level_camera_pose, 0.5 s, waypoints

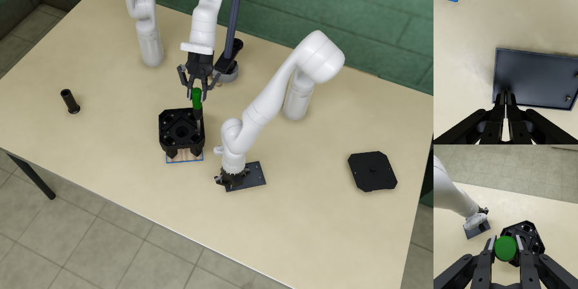R -56 894 727, -12 85 -52, -97 1 24, 31. L 59 1199 570, 0 100 0, 94 0 33, 2. Camera 1987, 0 85 52, 100 -1 0
R486723432488585448403501524031 L515800393500600500594500533002

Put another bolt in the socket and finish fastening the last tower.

R491715422487585448403501526000 L514792393491599505592507538000
